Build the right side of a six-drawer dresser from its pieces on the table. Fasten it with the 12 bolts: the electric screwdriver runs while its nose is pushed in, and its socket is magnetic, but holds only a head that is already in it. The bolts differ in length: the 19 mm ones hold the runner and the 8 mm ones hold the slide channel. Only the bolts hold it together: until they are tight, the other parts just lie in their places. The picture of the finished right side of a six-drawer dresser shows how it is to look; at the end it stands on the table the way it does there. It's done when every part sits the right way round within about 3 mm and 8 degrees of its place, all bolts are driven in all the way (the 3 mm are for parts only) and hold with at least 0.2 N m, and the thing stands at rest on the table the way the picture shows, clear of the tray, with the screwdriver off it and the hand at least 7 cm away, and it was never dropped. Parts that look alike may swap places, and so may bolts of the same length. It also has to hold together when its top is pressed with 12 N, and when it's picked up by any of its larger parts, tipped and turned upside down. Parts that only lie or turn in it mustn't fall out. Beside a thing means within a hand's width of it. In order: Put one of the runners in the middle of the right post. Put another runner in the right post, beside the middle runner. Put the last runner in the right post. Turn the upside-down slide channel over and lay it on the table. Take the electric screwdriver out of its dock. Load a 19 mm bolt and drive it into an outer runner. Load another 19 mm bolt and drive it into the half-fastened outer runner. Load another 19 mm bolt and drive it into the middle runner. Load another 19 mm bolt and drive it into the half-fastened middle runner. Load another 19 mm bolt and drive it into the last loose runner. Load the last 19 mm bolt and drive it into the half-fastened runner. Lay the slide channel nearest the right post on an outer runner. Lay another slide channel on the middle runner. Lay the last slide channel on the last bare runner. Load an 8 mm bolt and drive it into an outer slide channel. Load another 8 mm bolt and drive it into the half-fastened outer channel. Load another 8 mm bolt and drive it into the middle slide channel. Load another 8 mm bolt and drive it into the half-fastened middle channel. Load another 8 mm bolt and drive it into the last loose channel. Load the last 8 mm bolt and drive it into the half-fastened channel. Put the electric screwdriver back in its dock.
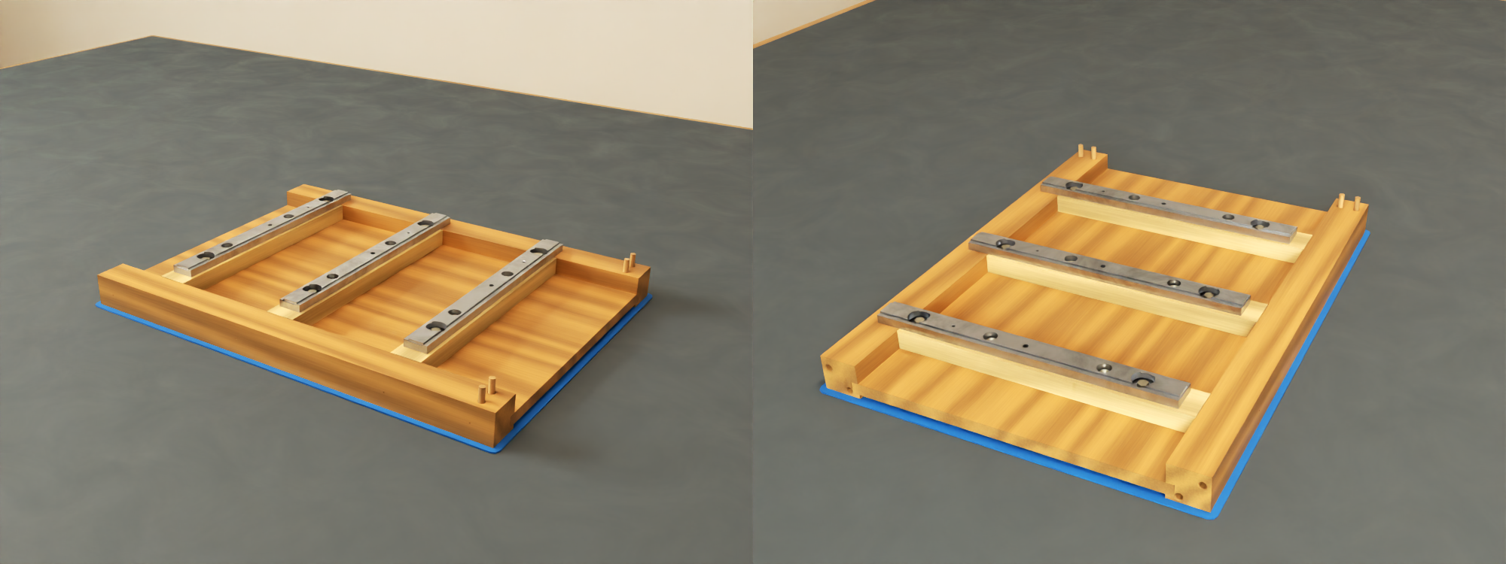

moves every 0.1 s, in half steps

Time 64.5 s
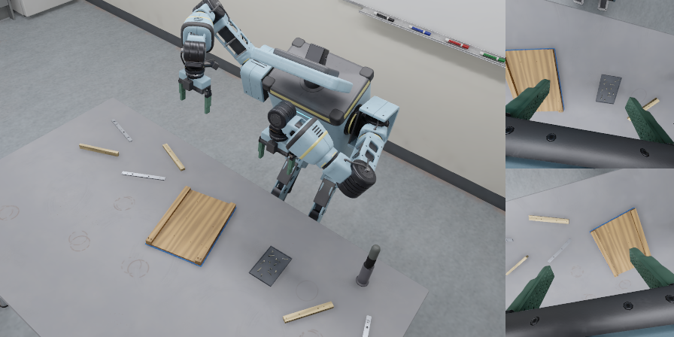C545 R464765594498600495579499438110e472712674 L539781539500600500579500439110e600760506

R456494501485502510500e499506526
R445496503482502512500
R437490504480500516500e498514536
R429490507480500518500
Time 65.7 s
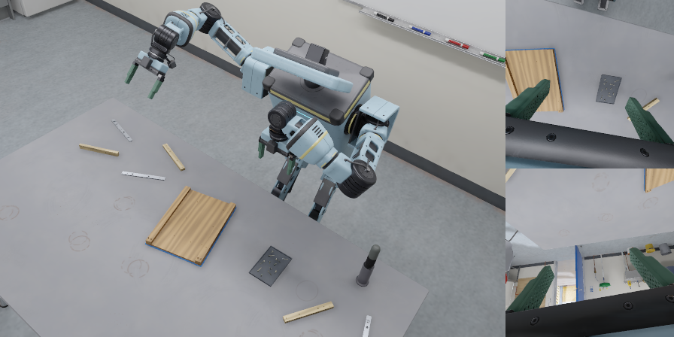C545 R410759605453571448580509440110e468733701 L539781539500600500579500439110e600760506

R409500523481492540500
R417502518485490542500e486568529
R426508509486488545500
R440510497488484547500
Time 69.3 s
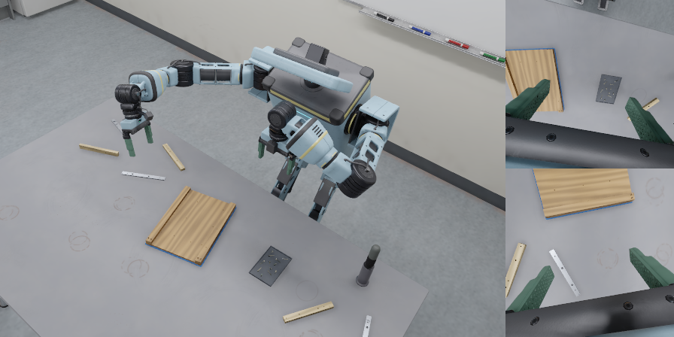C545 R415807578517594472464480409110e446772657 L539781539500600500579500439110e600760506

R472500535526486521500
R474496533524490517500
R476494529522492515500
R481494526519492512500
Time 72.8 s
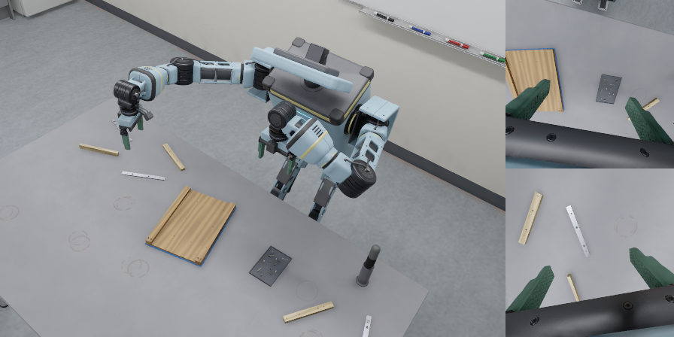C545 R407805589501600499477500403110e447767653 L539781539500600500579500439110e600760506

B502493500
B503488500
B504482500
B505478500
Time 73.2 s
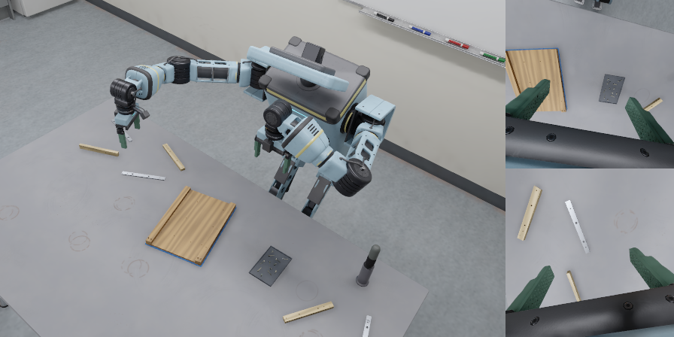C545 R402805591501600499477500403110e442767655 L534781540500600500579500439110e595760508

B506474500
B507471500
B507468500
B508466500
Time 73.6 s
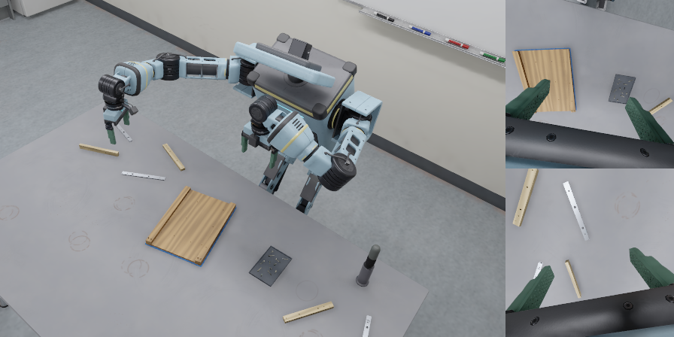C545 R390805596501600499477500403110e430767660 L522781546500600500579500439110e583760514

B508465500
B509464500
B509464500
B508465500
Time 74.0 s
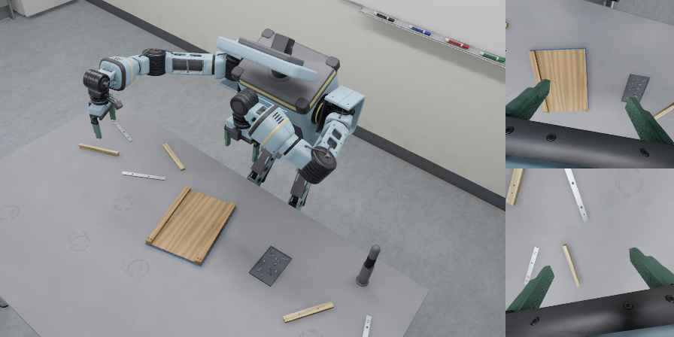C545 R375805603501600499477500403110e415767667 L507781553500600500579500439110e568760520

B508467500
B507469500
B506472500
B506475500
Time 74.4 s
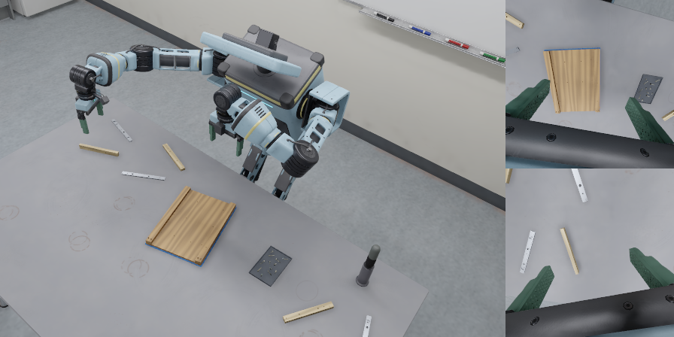C545 R362805609501600499477500403110e402767673 L494781559500600500579500439110e555760526

B505479500
B504484500
B503489500
B501494500
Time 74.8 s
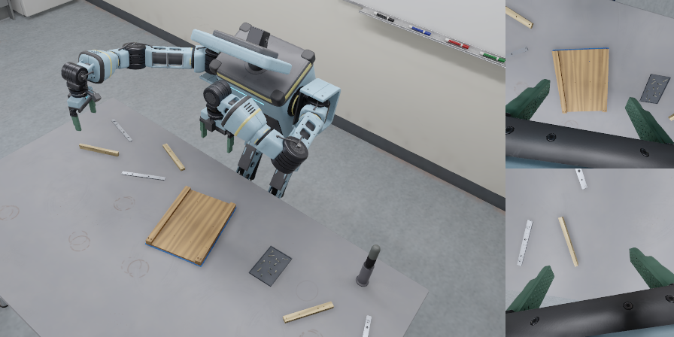C545 R355805612501600499477500403110e395767676 L487781562500600500579500439110e548760529

hold
hold
hold
hold
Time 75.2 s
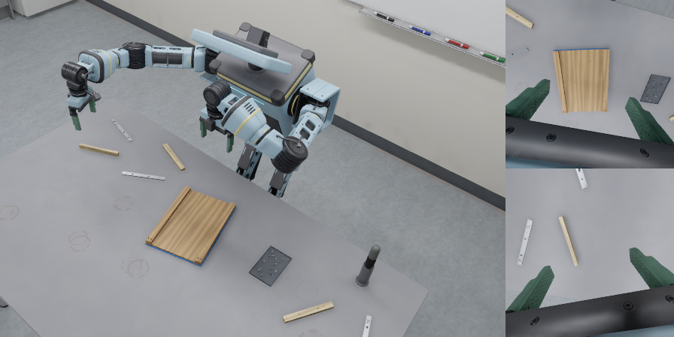C545 R355805612501600499477500403110e395767676 L487781562500600500579500439110e548760530

hold
hold
hold
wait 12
R500506500500500500494
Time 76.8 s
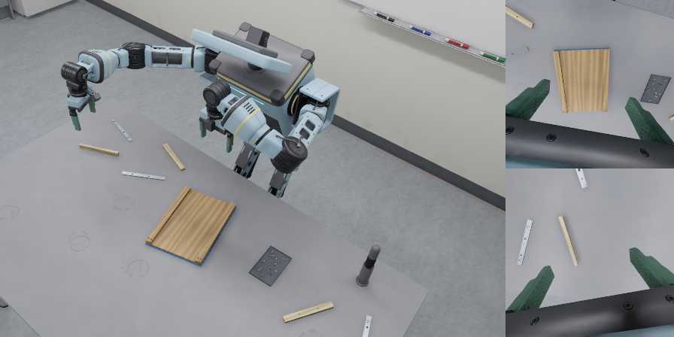C545 R355805613501600499477500403110e395767676 L487781562500600500579500439110e548760530

R500520500
R498540500500500500483
R498562500
R500582498500500500483
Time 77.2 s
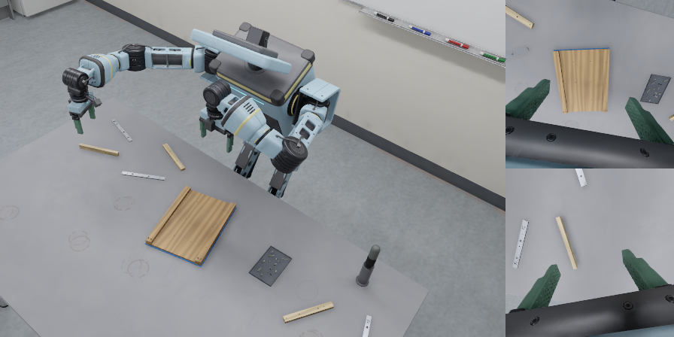C545 R355813612501600499477500403090e395771677 L487781562500600500579500439110e548760530

R500592498
R500596498500500500482
R502598498
R502598498500500500484
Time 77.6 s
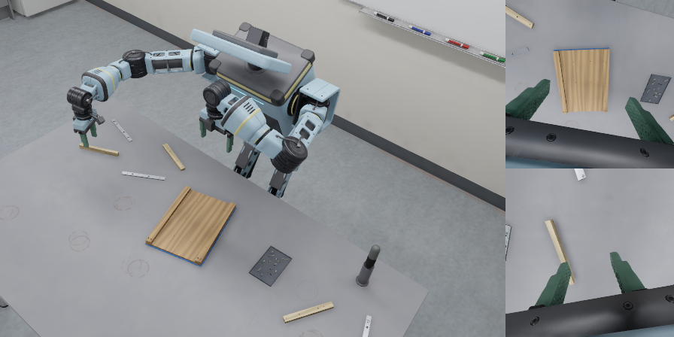C545 R355835612502600500476500403058e395779678 L487781562500600500579500439110e548760530

R500592498
R498580498500500502494
R500558498
R500534498
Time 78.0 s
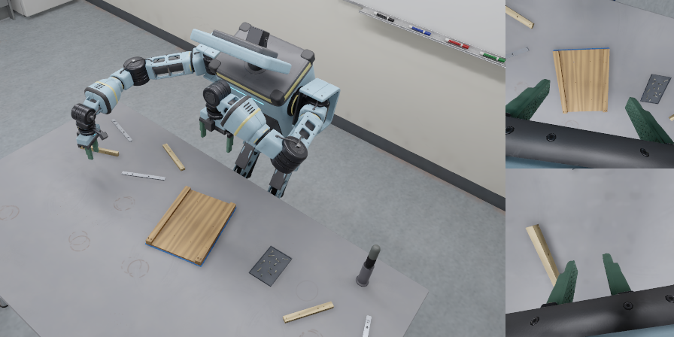C545 R355852612501600500476500403038e396786676 L487781562500600500579500439110e548760530

hold
R500502500
hold
hold
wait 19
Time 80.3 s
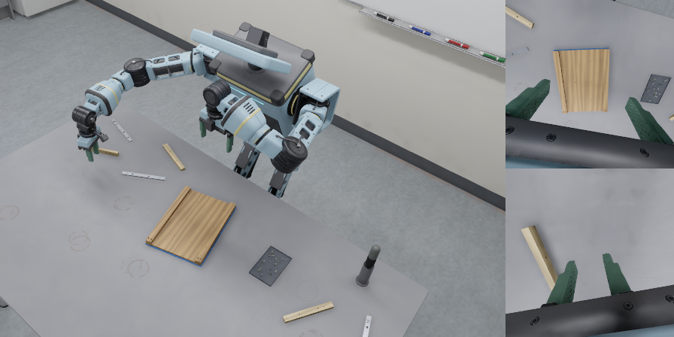C545 R355854611501600500476500403038e396787675 L487781562500600500579500439110e548760530

R495500509
R487502527
R474502551
R463504572
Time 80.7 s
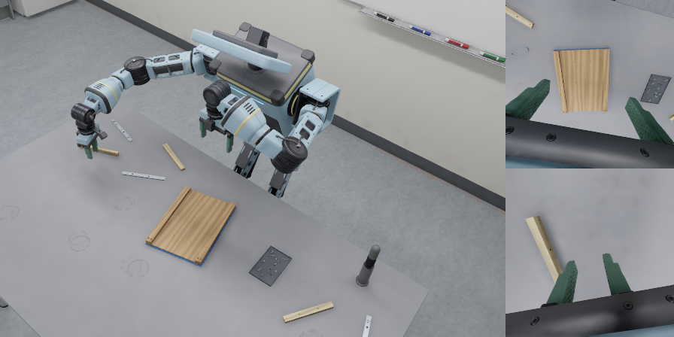C545 R352854617501600500476500403038e396787679 L487781562500600500579500439110e548760530

R458506579
R458506579500498500500
R468518565
R481534538
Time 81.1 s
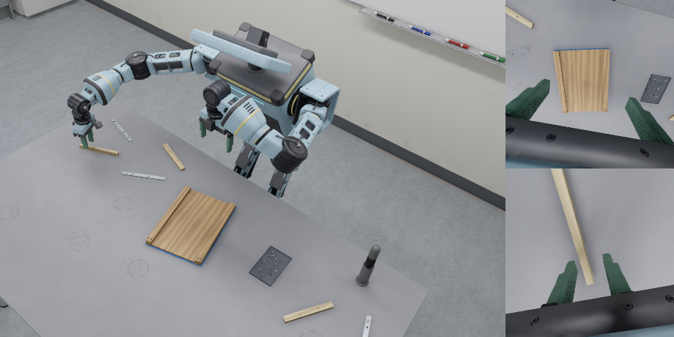C545 R343856634501600499477500403038e396786688 L487781562500600500579500439110e548760530

R490542517
R498540504
R500528500
R500516500
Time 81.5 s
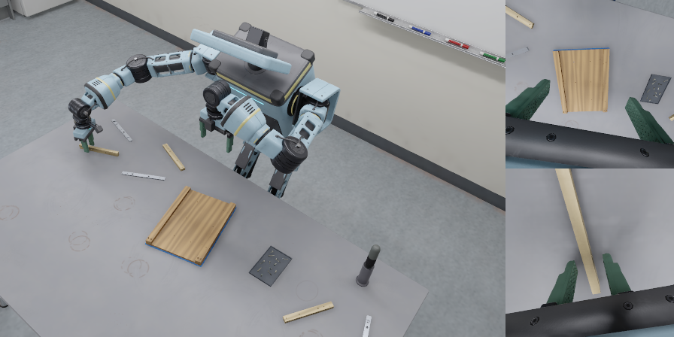C545 R342864636501600500477500403038e397790687 L487781562500600500579500439110e548760530

R500508500
hold
hold
hold
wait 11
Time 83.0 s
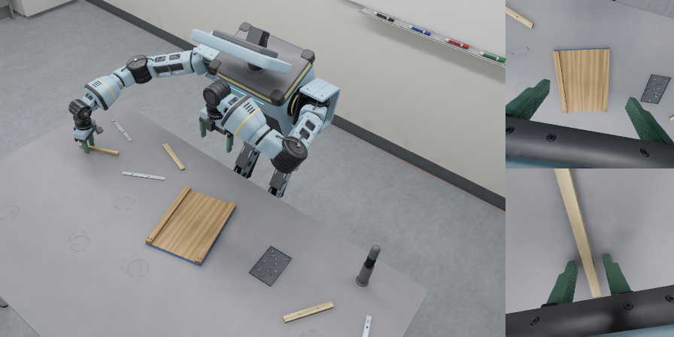C545 R342865636501600500477500403038e397790687 L487781562500600500579500439110e548760530

R500502500500500500462
hold
R500500500
hold
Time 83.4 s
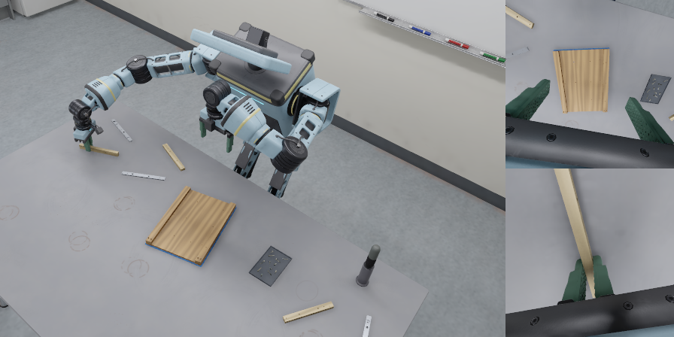C545 R342865636500600500477500403012e397790687 L487781562500600500579500439110e548760530

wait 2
R500496500 L500500500500498500500
R500488500 L498502498502488502500e512488497
R502476500 L499506496503476504494e527474493
R506460499500502498500e495480511 L499510492507462507500e541462493
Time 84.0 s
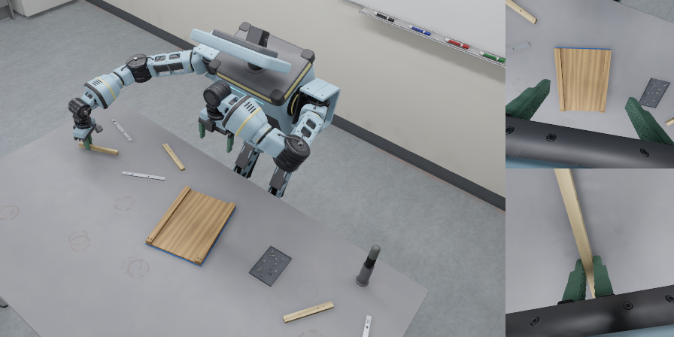C545 R342863636500600499477500403012e396789688 L486782562498600501584502447104e551757529

R515454494498506498500 L497514490511448509495e547466492
R529448479495514495500 L496510487513440512500
R554470474497522492500 L497522488517438508496
R571474462495532489500 L496516487517438506500e531512492
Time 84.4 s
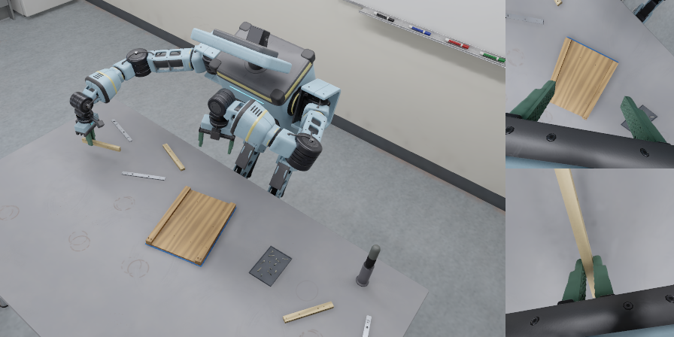C545 R349853632504600497467499406012e396784692 L486785559489599508599511488095e560755527

R584478456494538485500e502496520 L496512487517440506495
R590482455492540483500 L496514487517440506500e531512492
R596490457494540481500 L497522488522440503495
R588472452494540483500 L494506487522440505500
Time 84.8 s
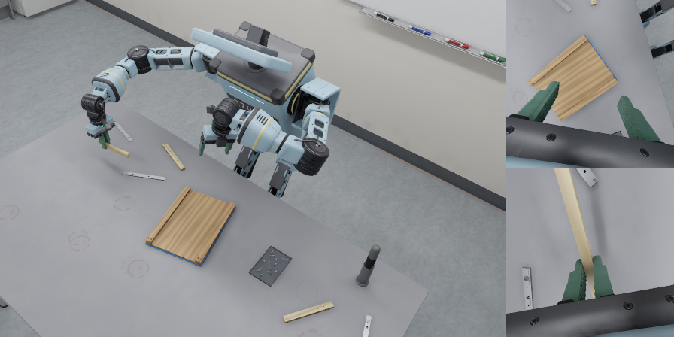C545 R368848622513599490441499420012e396783696 L485788556480597515592514536085e566757525

R592486455498538482500 L497520488524440501496
R590482453496538481500 L496514487524440499500
R592484453496540481500 L496514487526440499495e529512495
R592484455498540480500 L496516487528442499500
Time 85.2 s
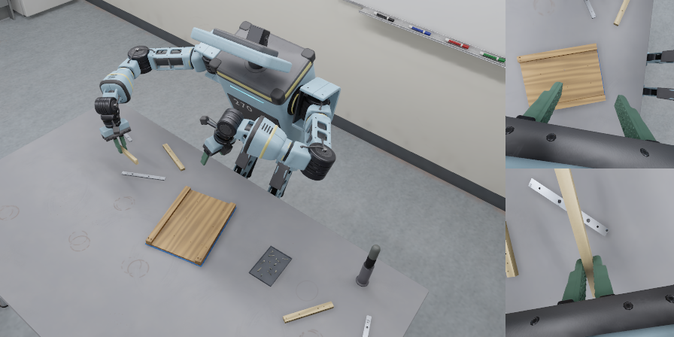C545 R389845612522596483420508441012e397784696 L484792553471593522566502575076e572761524

R592480455501538478500e497502488 L497514488529444497496
R590480455501538478500 L497514488531444496500
R590482455503538478500 L496516487533444496495
R592482453503536476500 L496514487533446494500
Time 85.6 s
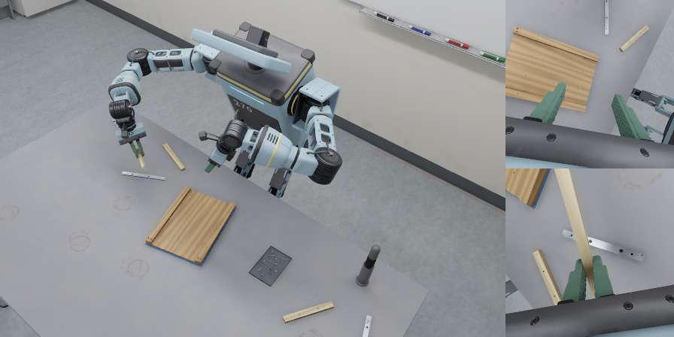C545 R409841603531592476409523467012e396786692 L483795551462588529528480594067e578765524

R590480455503536476500 L497514488533446492495
R590480455503536476500 L496514487535446492500e524510499
R590482453505536476500e498506464 L496514487537448492496
R592482453507534475500 L496512487537450491500
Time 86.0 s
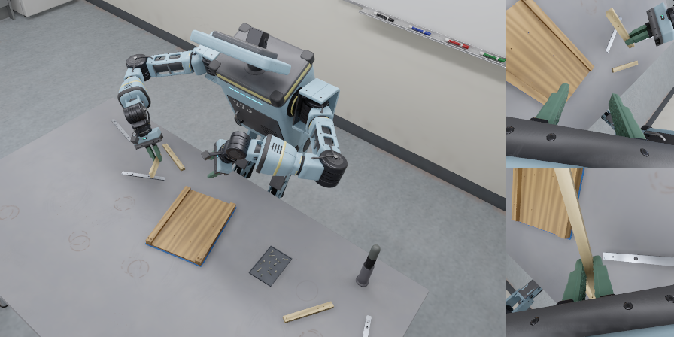C545 R429837592540587470409540493012e396788685 L482798548455582536488455588058e583768523

R590478453507534475500 L496512485539450491495
R592484455507534473500 L498516486542452489500
R590480455507534473500 L495516491540456489497
R590480455509532473500 L486524498534462488500
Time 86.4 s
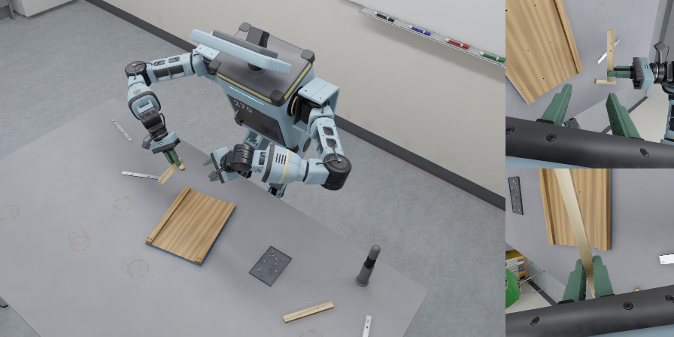C545 R450833582548580464420557519012e397791674 L481801545447574541455434560050e587771524

R588482454509530473500e513512445 L477536509525472491500
R584482456509528473500 L463548522515484496500
R573484463509526475500 L458552527506494499500
R554490474508518481500 L467542524502498498500
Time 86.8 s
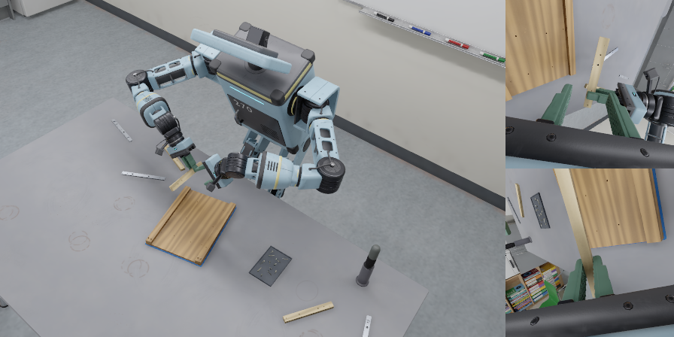C545 R468829573555573459439569539012e401794663 L474811549444571544444429543050e582776524

R532490484503510488500 L480526518
R515494494500506496500 L491512509
hold
R500500500 L500500500
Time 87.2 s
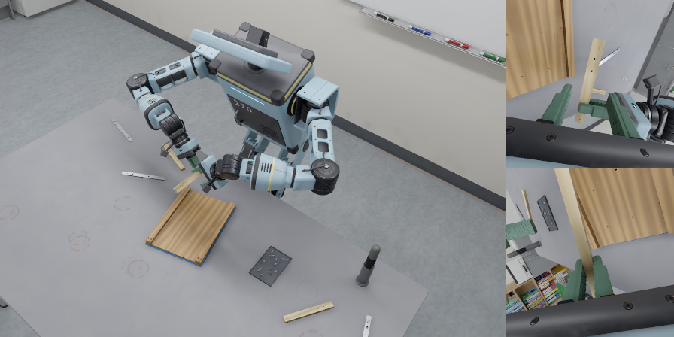C545 R473828571556571457444571544012e402795660 L471815552444571543444429543050e579777524

hold
hold
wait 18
L497504506500500500496
L494516519
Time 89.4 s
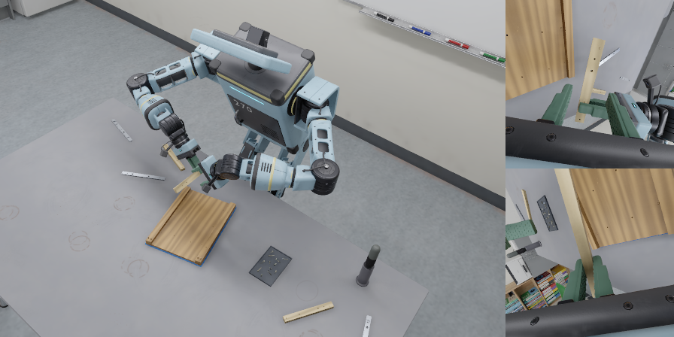C545 R472828571556571457444571544012e402795660 L471815552444571543444429543046e578777524

L488530533500500500496
L483540540
L479540538502500500500
L478532528
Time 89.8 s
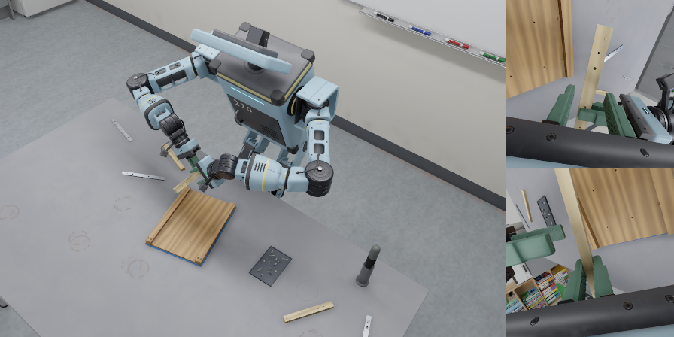C545 R472828571556571457444571544012e402795660 L467823560444571544444429543042e574781524

L482524516
L487516510
L493512507
L496506503
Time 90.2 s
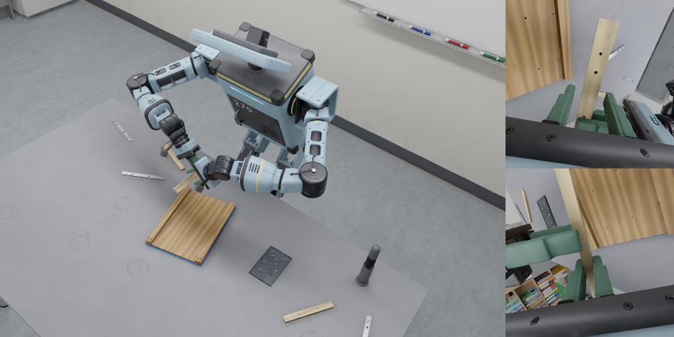C545 R472828571556571457444571544012e402795660 L464827563445571544444429543042e570783525

L498502500
hold
L500500500500500500460
L500500500500500500460
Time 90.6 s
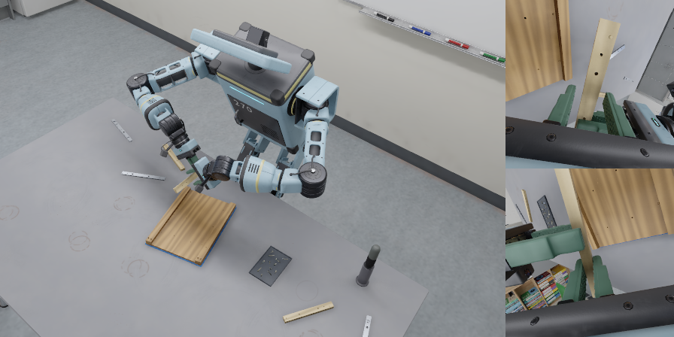C545 R472828571556571457444571543012e402795660 L464827563444571544444429543034e570783525

L500500500500500500466
hold
hold
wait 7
R500500500500500500530
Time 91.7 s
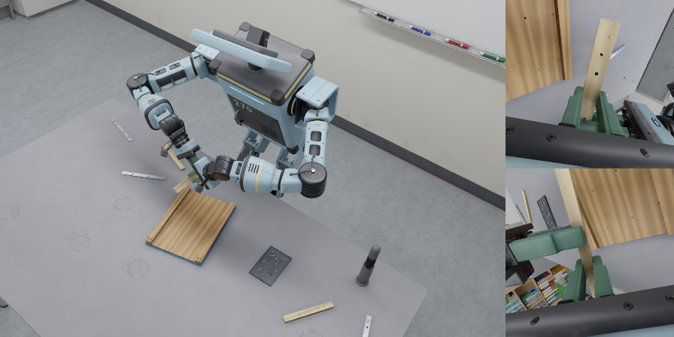C545 R472828571556571457444571543012e402795660 L464827563444571544444429543020e570783525

hold
hold
hold
hold
hold
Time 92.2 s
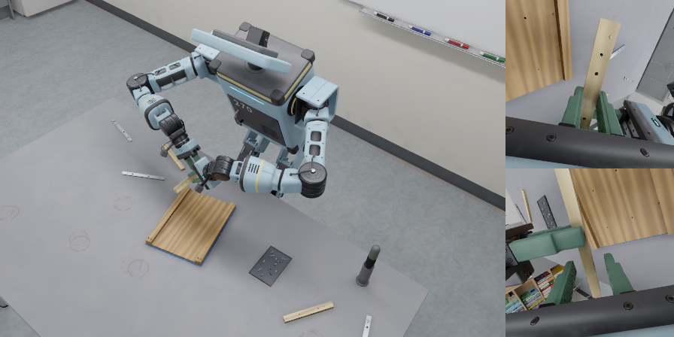C545 R472828571556571457444571543042e402795660 L464827563444571544444429543020e570783525

R496496503
R489488509
R480474518
R467458526500498502500
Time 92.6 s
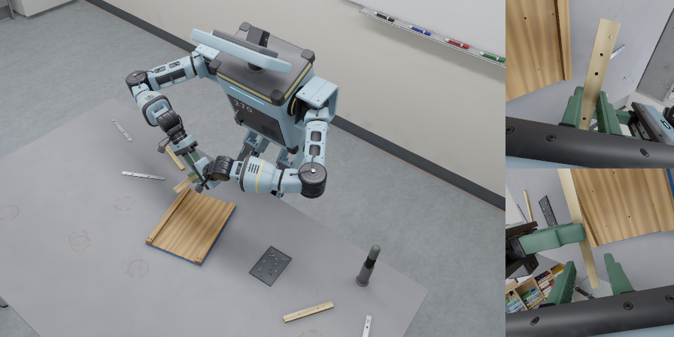C545 R469824573556571457444571543042e400794662 L464827563444570544444429543020e570783525

R453454537499492508500 L500504498494504499500
R444458545498486516500 L501510490486510500500
R433466552497478526500e482454546 L502520480476522499500
R426474557496470534500 L505530472462534495500
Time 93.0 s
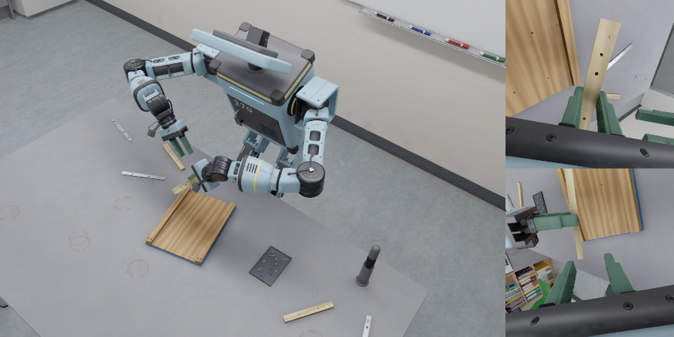C545 R456815584550578462429562533042e396785672 L464831560450577540450437559020e568782525

R422480561497464538500 L504536466454542494500e464476502
R419480565499460540500 L503538460453548492500
R419480565501460538500 L505542460453554488500
R420480563504458537500 L505542460455556486500
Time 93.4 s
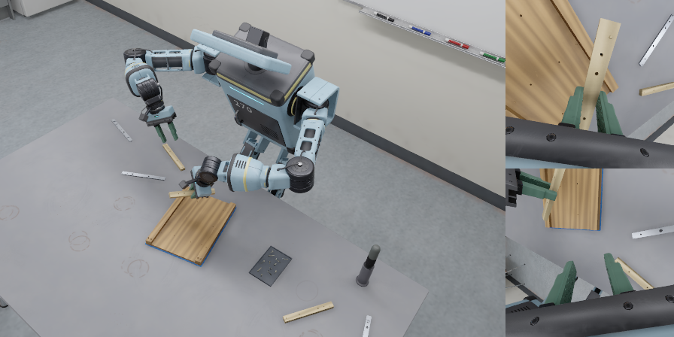C545 R438810598535590473408538508042e395778683 L465839551469592526477466591020e559778526

R419482565504456535500 L505540460460556485500
R418482564506456533500 L507540459464558483500
R418480564508456533500e502474534 L507538459466558482500
R420478563510454531500 L505534460470556478500
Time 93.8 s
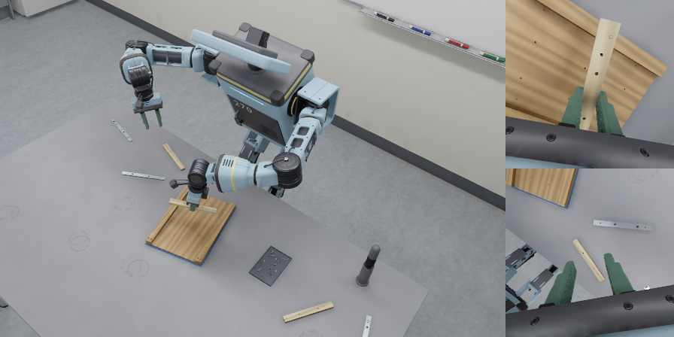C545 R420806612518597486404514476042e395773691 L467848542489599509517493598020e549777529

R422478561512456530500 L504528468478548481500
R424480557515458526500 L503520478486534486500
R438484547514464520500 L504512486491520491500
R458488533508476513500
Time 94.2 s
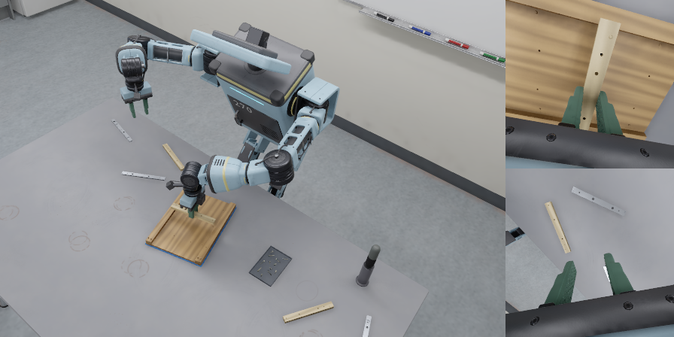C545 R406802624504600498414502450042e395770697 L467852538500600500539500592020e542777532

R473494519505486509500
R489498507503494504500
hold
hold
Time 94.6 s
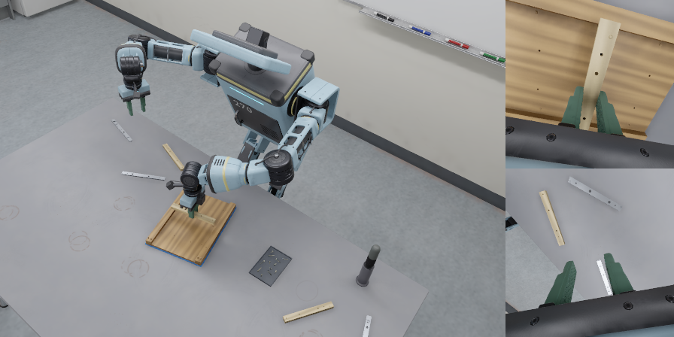C545 R404801625501600500416501446042e396770698 L467852538500600500539500592020e542777532

hold
hold
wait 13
L502512502499500496500
L507532505493500489500
